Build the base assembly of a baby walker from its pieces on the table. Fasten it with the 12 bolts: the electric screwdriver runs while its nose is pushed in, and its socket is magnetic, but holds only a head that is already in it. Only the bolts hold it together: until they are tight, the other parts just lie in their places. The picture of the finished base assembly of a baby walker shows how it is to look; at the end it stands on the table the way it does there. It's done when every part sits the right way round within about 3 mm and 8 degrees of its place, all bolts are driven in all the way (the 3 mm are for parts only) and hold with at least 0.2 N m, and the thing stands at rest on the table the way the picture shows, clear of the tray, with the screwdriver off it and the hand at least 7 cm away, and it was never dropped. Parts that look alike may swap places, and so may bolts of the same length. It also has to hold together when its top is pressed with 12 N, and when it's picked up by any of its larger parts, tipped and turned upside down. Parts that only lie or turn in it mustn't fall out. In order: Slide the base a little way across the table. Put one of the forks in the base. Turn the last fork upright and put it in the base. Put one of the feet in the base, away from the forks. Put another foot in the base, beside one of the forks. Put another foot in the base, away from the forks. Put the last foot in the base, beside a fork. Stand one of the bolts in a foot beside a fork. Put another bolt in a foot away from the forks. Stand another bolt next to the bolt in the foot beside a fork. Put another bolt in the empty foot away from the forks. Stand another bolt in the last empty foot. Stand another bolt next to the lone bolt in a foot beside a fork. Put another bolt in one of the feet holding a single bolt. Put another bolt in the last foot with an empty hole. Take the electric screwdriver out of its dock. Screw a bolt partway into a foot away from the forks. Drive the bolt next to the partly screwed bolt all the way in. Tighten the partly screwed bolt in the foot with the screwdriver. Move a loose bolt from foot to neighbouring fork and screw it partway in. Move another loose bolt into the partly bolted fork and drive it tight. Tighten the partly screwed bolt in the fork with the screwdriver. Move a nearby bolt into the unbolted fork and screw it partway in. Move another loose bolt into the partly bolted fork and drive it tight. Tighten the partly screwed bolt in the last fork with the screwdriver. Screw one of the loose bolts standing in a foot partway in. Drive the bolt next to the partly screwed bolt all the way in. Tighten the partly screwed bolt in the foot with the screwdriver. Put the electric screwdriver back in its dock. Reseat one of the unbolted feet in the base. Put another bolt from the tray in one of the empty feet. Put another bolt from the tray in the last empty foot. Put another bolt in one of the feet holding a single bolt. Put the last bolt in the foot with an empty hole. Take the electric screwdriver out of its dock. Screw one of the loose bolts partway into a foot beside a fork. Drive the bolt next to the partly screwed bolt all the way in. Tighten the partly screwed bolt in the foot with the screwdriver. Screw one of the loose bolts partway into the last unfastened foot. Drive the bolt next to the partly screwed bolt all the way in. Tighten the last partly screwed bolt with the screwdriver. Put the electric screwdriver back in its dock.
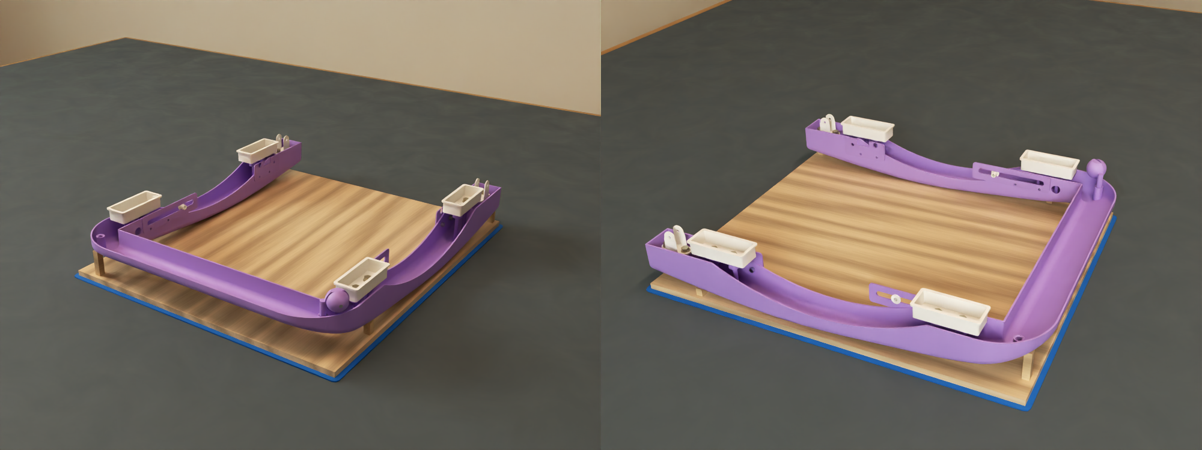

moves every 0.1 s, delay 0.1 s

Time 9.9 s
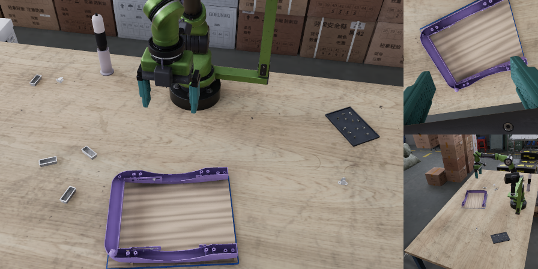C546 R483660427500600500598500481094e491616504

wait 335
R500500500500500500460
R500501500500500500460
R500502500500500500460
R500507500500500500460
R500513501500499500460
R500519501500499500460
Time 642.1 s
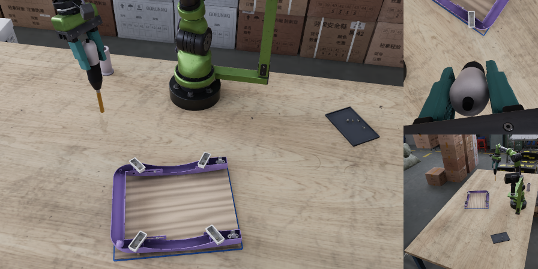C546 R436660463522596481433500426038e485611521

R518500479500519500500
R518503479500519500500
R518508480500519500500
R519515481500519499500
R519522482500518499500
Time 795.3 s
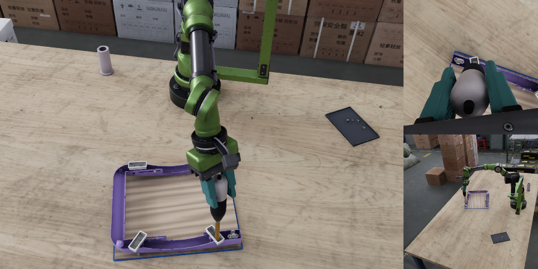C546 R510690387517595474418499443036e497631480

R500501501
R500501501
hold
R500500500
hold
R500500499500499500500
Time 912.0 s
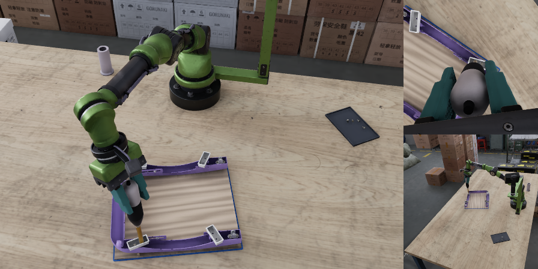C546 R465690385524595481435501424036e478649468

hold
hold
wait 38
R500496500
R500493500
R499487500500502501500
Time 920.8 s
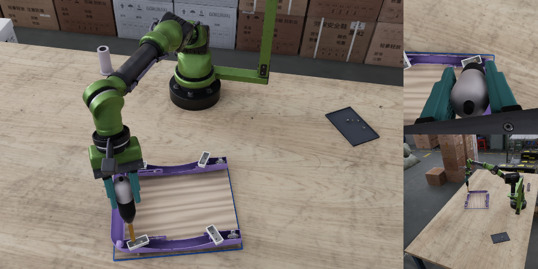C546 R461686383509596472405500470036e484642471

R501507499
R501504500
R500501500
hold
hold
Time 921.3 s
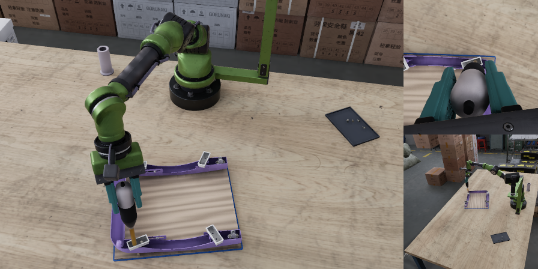C546 R461690383509596472405500470036e484642471

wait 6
R500500500
hold
R500500500
R500500500
R500501501
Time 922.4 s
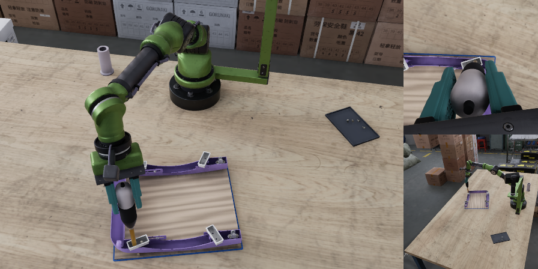C546 R461690382509596472405500470036e484642471

hold
R500500500
hold
hold
hold
hold
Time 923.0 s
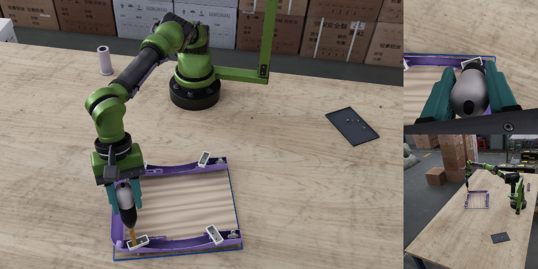C546 R461690383509596472405500470036e484642471

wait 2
R500500500500505500500
R499500500500511500500
R499500500500515500500
R499500500500516500500
R499500500500516500500
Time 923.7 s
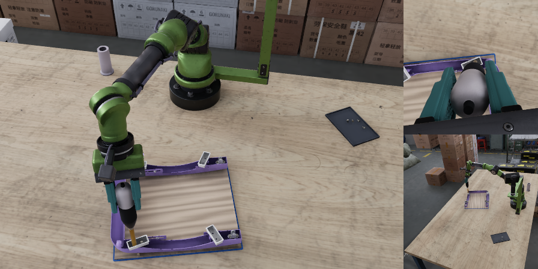C546 R461690383504596471401500486036e486641471

R499500500500515500500
R499500500501515500500
R499500499501515500500
R499500500500516500500
R499500500500516500500
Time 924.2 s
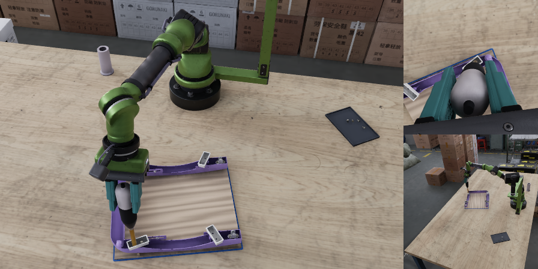C546 R460690382496596471401500515036e490641471

R499500500500515500500
R499500500500514500500
R499499500500510500500
hold
R500499500
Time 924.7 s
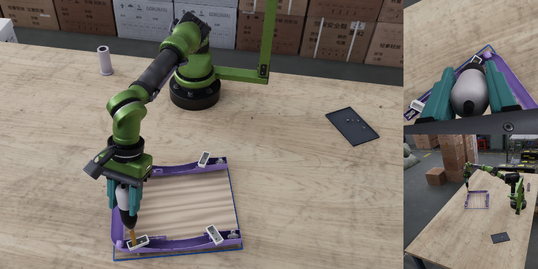C546 R460691382489596473408500538036e493642470

hold
hold
hold
hold
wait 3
R500500501
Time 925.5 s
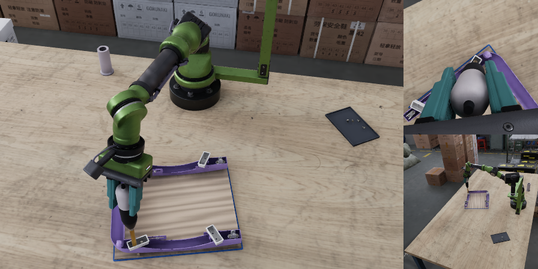C546 R460691382489596473408500538036e493642470

hold
hold
hold
hold
hold
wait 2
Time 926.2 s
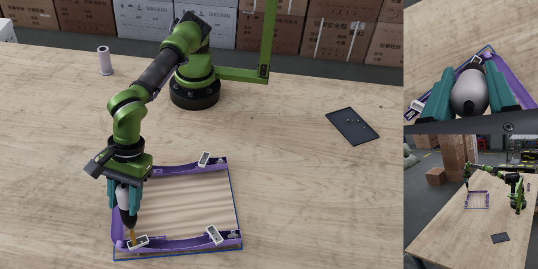C546 R460691382489596473408500538036e494642471

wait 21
R500499500
R500498500
R500496500
R500494500
R500494500
hold
hold
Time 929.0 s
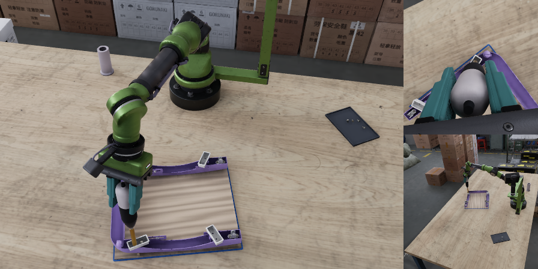C546 R460689382489596473408500538036e493642470

hold
hold
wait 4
R499499501
hold
hold
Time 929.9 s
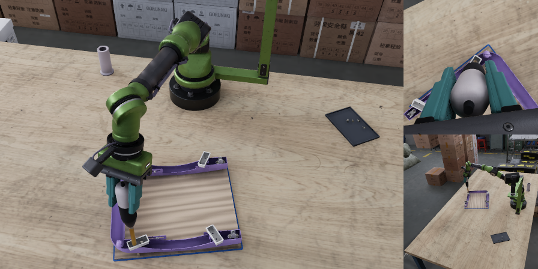C546 R459689383489596473408501538036e493642470

hold
R500498501
hold
R500498500
hold
hold
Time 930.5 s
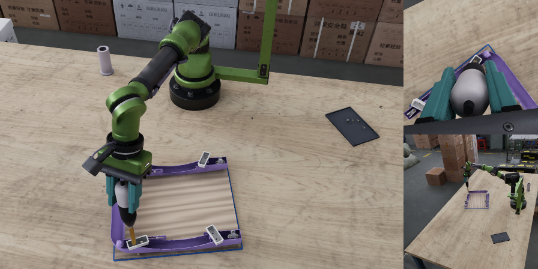C546 R459689383489596473408500538036e493642471

R500498501
hold
R500498500
hold
R500500500
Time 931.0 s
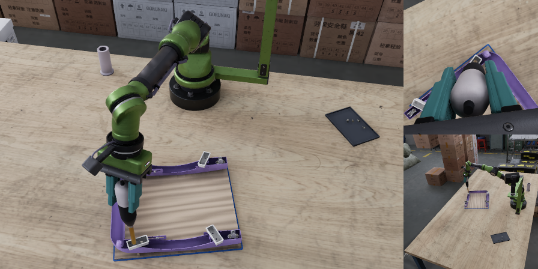C546 R459689383489596473408500538036e493641471

hold
hold
R500499500
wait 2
R500499501
hold
R500499502
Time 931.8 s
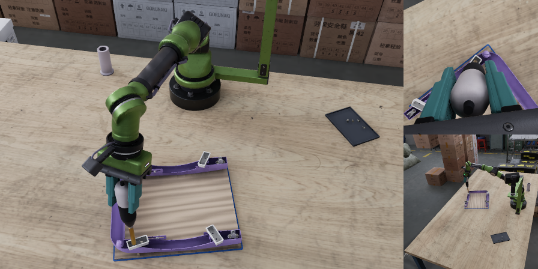C546 R459689383489596473408500538036e493641471

R499499502
R499499502
hold
hold
hold
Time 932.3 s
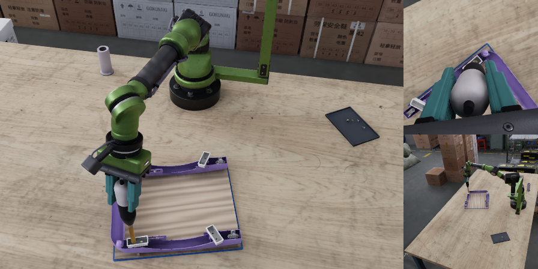C546 R459689384489596473408501538036e493641471

hold
hold
hold
hold
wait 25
R500500500
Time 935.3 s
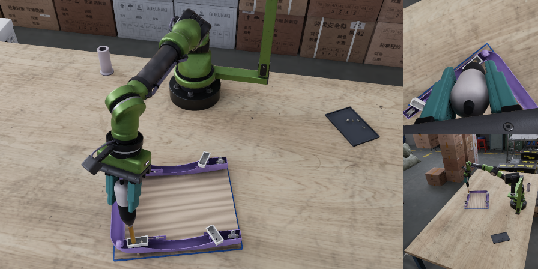C546 R459689384489596473408500538036e493641471

hold
hold
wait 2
R500500500
hold
R500500500
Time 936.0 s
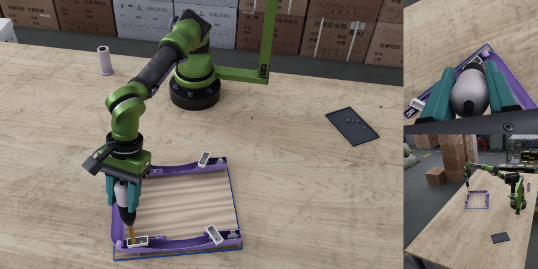C546 R459690383489596473408500538036e493641471

R500500501
hold
hold
hold
hold
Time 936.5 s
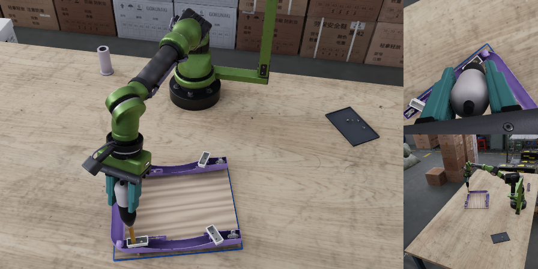C546 R459690384489596473408501538036e494640471

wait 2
R500500500
hold
R500501500
R500501501
hold
R500501503
hold
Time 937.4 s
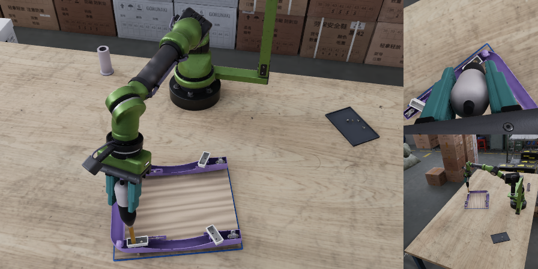C546 R459690384489596473408501538036e494640472

R500500502
R500500502
hold
R500500500
R500500499
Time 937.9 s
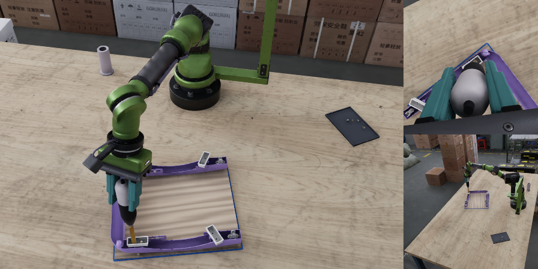C546 R459690384489595472408501538036e495639473

R500500499
R500500499
hold
hold
hold
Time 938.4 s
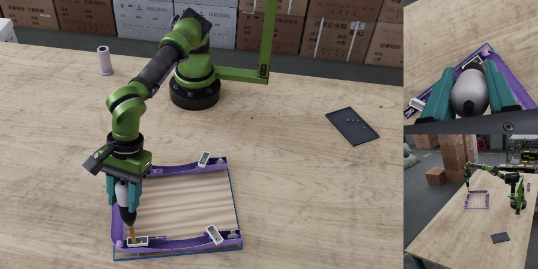C546 R459690384489596473408500538036e494640472

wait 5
R500501500
R500502500
R500503500
R500504500
R500505500
R500505500
R500506499
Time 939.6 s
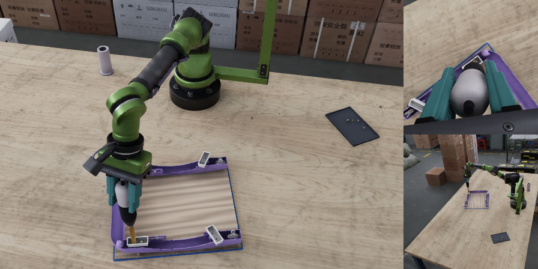C546 R459691384489596473408501538036e494640472

hold
R500506500
hold
hold
hold
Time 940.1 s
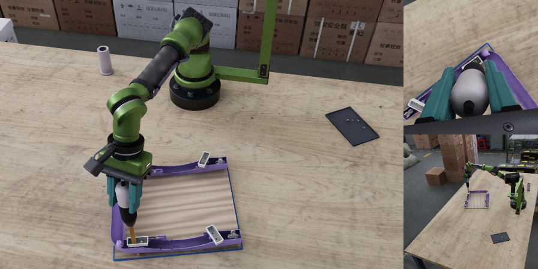C546 R459691384489596473408500538036e494640472

hold
hold
hold
hold
hold
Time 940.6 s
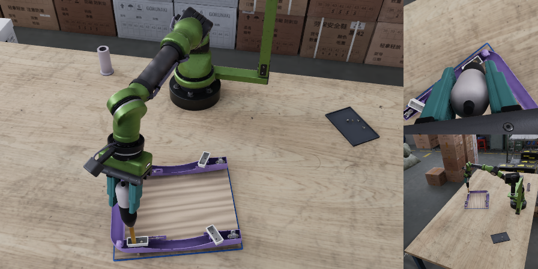C546 R459691384489596473408500538036e494640472

hold
hold
hold
hold
hold
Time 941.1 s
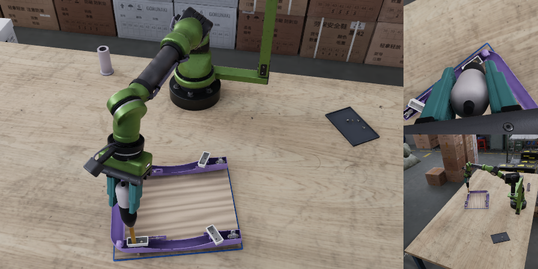C546 R459691384489596473408500538036e494640472

hold
hold
hold
hold
hold
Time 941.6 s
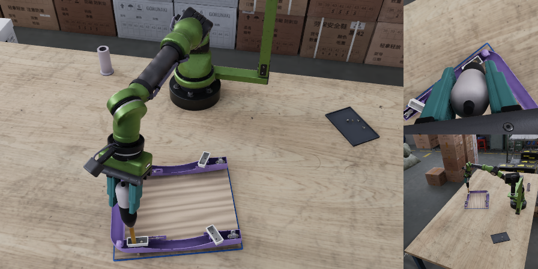C546 R459691384489596473408500538036e494640472

hold
hold
hold
hold
hold
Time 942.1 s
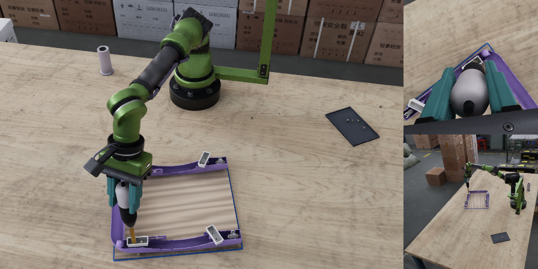C546 R459691384489596473408500538036e494640472

hold
hold
hold
hold
hold
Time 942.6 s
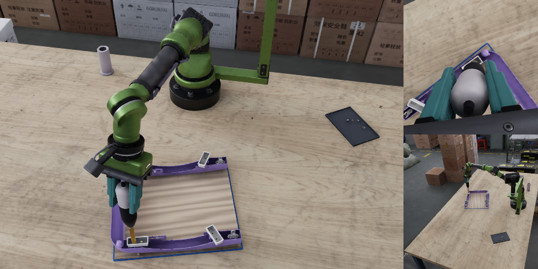C546 R459691384489596473407500537036e494640472

hold
hold
Re504503497
hold
R500502500
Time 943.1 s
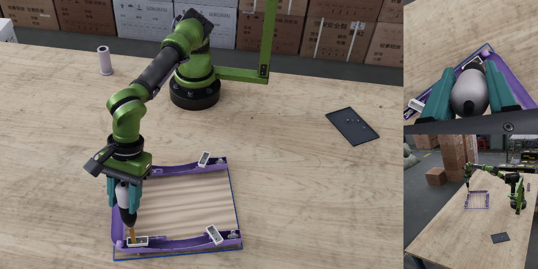C546 R459691384489596473408501538036e495640471

R500501500
R500498500
R500495500
R500494500
R500492500
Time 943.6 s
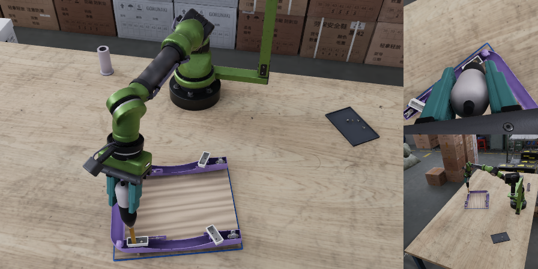C546 R459691384489596473408500538036e495641471

R501494500
R503498500
R507499501
R509498501
R508498501
